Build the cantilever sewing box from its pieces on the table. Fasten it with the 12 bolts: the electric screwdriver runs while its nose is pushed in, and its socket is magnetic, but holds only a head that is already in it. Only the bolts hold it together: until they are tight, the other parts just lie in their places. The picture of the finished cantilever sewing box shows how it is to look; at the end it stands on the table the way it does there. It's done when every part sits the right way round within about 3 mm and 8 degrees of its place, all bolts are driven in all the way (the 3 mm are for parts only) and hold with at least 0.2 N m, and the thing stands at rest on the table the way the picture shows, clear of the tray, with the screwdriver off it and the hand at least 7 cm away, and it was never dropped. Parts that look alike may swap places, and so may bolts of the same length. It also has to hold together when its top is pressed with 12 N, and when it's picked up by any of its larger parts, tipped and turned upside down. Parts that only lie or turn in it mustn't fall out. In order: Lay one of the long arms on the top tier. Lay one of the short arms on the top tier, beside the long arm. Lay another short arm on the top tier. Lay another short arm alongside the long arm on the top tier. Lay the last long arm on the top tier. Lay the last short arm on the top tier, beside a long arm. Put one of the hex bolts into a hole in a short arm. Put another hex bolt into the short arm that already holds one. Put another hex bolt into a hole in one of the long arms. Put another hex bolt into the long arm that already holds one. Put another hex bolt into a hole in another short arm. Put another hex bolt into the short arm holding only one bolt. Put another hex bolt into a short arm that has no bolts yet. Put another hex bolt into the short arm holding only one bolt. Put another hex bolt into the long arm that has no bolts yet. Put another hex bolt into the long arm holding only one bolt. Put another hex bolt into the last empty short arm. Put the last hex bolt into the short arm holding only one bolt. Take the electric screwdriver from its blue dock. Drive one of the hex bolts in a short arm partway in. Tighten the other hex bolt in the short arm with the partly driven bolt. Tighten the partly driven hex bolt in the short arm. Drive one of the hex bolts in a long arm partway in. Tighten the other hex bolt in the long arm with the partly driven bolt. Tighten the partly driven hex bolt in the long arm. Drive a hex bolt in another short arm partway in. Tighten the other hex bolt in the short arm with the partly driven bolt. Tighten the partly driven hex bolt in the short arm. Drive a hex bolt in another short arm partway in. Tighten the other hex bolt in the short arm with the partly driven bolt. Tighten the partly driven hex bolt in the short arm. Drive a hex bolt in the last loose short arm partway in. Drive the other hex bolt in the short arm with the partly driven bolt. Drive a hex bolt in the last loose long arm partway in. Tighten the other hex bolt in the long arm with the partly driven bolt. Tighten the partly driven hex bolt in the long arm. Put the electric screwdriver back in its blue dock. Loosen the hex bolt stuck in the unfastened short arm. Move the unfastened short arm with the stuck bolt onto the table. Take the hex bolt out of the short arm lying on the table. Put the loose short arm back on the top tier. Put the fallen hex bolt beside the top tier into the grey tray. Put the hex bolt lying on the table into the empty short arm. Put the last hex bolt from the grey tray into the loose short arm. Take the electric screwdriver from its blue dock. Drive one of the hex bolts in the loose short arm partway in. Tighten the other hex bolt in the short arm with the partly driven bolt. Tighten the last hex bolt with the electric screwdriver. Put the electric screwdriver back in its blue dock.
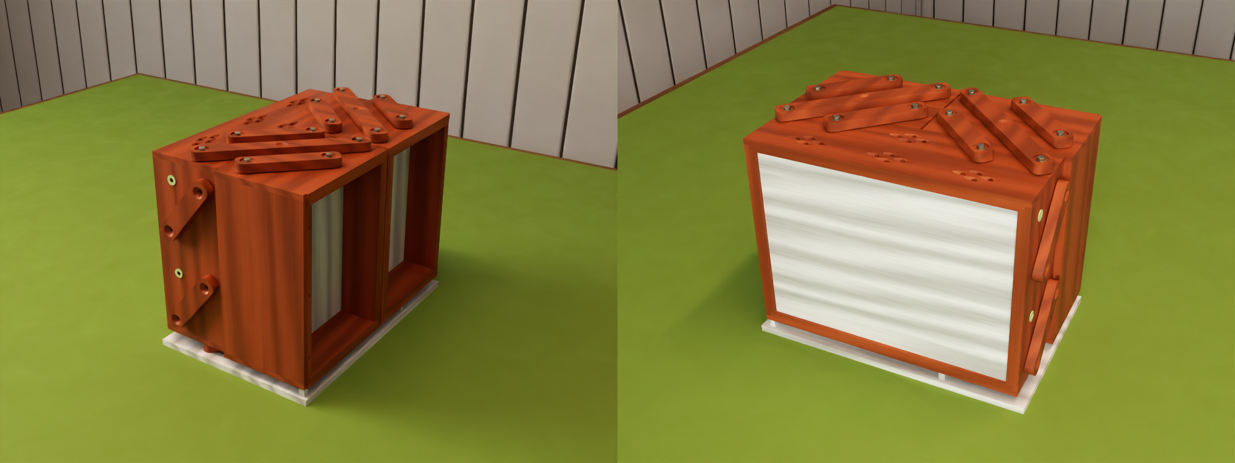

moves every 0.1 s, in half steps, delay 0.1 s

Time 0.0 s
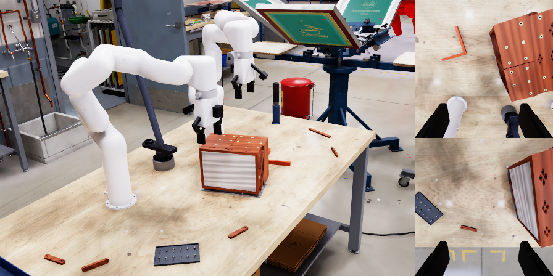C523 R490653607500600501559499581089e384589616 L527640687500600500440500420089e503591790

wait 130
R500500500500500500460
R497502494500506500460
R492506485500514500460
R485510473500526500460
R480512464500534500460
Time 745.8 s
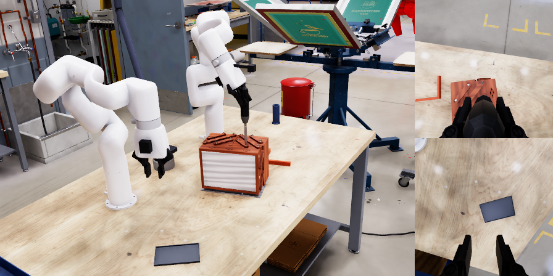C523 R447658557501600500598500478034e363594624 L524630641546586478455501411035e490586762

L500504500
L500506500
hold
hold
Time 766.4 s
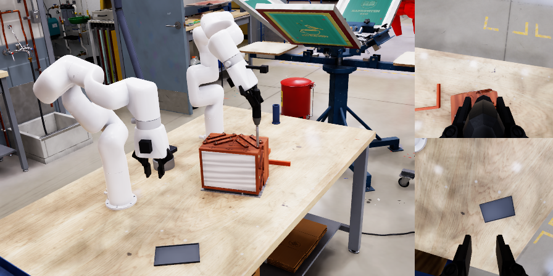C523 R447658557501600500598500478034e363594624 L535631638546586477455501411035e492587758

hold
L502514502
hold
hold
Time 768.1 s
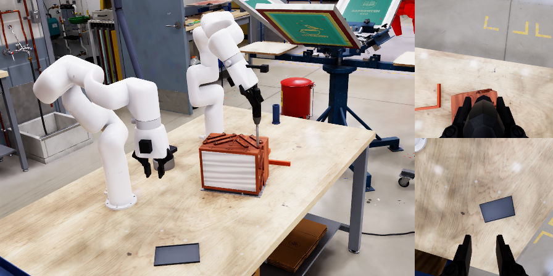C523 R447658557501600500598500478034e363594624 L535631638546586478455501411035e492587757

L500516504
L500516504
hold
L502514502
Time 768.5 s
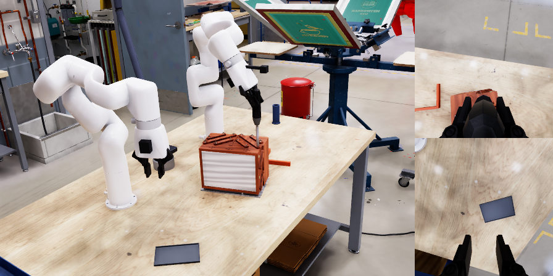C523 R447658557501600500598500478034e363594624 L535632638546586477455500411035e492587758

hold
hold
L500514502
hold
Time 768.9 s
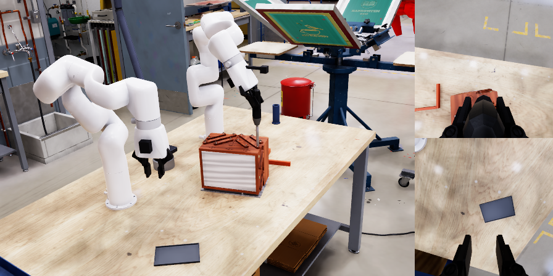C523 R447658557501600500598500478034e363594624 L535632638546586477455500411035e492587758

hold
hold
L502508500
L502502498
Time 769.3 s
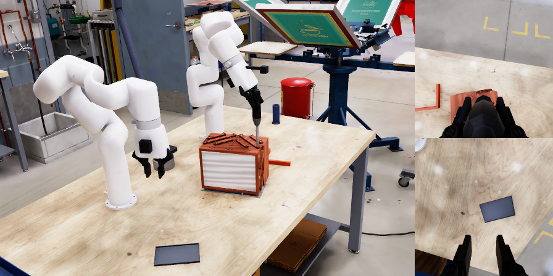C523 R447658557501600500598500478034e363594624 L535632638546586477455500411035e492587758

L502496498
L502496498
L500496498
hold
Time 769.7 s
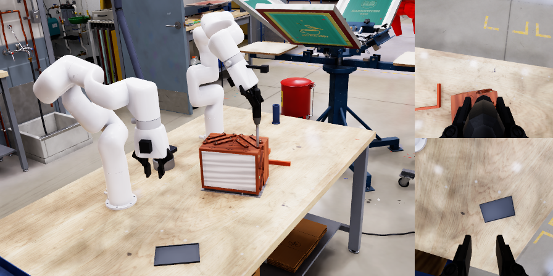C523 R447658557501600500598500478034e363594624 L535631637545586478455501411035e493587757

hold
hold
hold
hold
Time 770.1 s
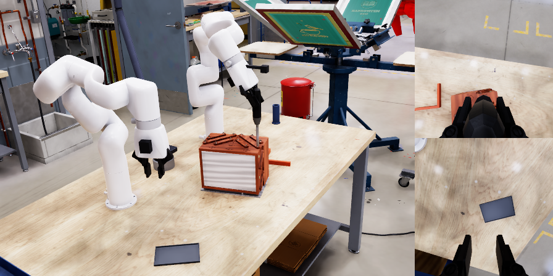C523 R447658557501600500598500478034e363594624 L535631637545586478455501411035e493587757

L500496500
L500486500
L500474502
L493464515
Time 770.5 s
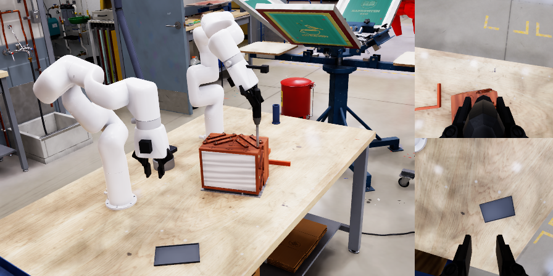C523 R447658557500600500598500478034e363594624 L535631637545586478455501411035e493587757

L485468536
L472480563
L462484586
L455488597e449510595
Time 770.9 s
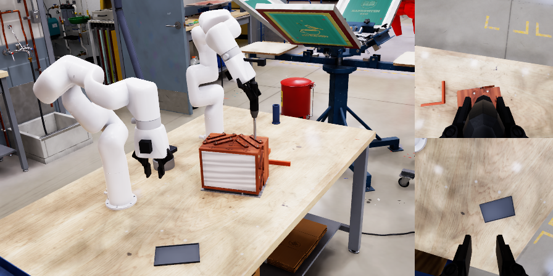C523 R447658557501600500598500478034e363594624 L532625644545586478455501411035e490586763

L453496601
L462498584
L474498561
L487500533
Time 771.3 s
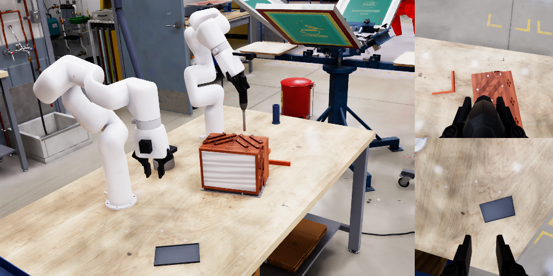C523 R447658557500600500598500478034e363594624 L524624663546586477454501411035e480589782

hold
L500498502
hold
L500496500
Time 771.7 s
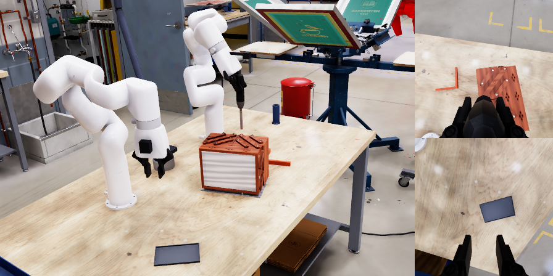C523 R447658557500600500598500478034e363594624 L522624668545586478455501411035e479591785

hold
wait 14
L500502500
L500508502
L500514504
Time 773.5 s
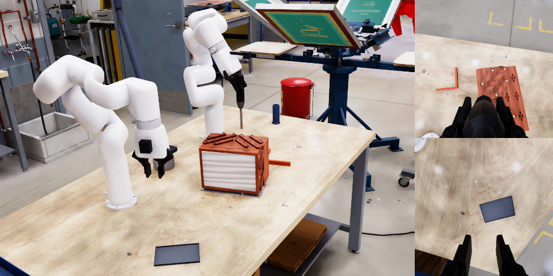C523 R447658557501600500598500478034e363594624 L522624667545586478455501411035e479591785

L498514504
L498514502
L500512500
L500510500
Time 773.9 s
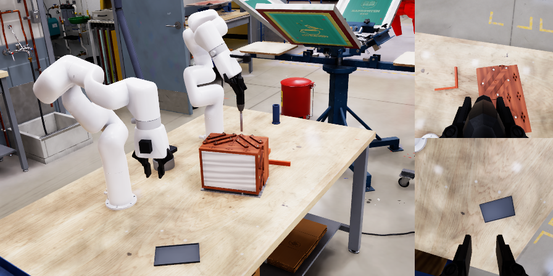C523 R447658557501600500598500478034e363594624 L522628668545586478455501411035e479591786

L500508502
L500506502
L498502500
L498504500
